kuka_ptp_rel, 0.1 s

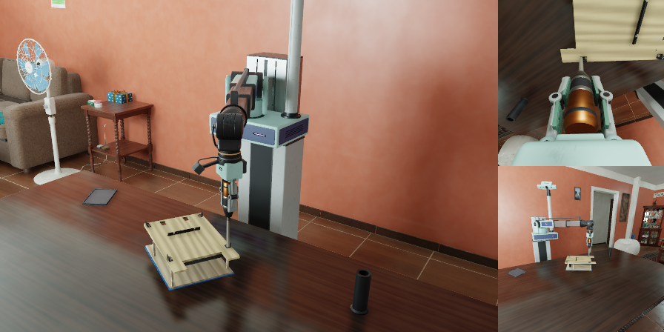R joints -31 92 170 170 0 -92 -120, 737 410 227, 0 0 -100, -48 -88 0, 34. Torso joints 690. Base. Camera 1729 1131 792, -78 -52 -35, -56 83 3

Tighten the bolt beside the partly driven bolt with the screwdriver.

PTP_REL {A1 0.00, A2 -0.05, A3 0.0, A4 0.0, A5 0.00, A6 0.04, A7 0.00}
GRIP(0.0)
